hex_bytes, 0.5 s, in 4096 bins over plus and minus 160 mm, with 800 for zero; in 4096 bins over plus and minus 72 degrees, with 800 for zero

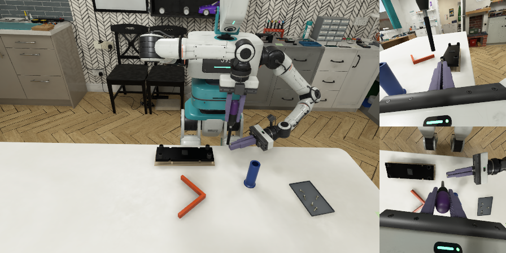R 183 473 727, 0 100 0, 100 0 -5, 31. L 211 643 758, -94 17 -29, -29 0 96, 3. Base. Camera 718, 2 58 81, 100 -4 0

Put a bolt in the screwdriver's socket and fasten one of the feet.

81D811822800800800D64802806803800800800FFF800800800
